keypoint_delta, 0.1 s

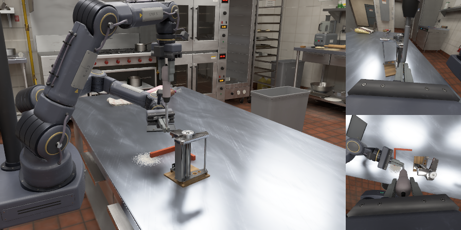R -24 194 1085, 0 100 1, 71 1 -71, 35. L -28 396 1098, 27 22 -94, -96 0 -28, 2. Base. Camera 529, 0 30 96, 100 0 0

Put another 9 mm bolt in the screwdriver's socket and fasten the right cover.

R500501501507500492493499506 L500499500504500502496500499 B500500500
